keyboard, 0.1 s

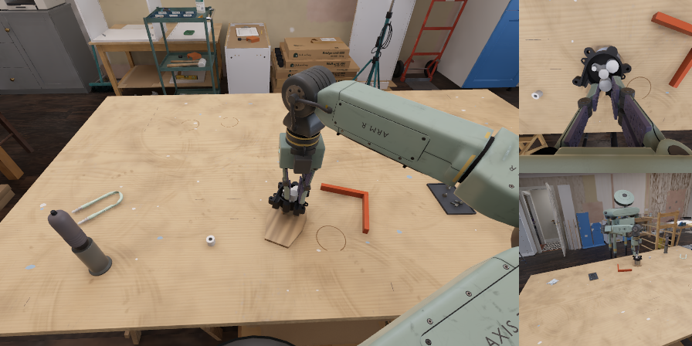R 81 436 402, 0 100 0, 100 0 -1, 19. Base. Camera 554, 0 68 73, 100 0 0

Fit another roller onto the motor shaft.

> f2 x9
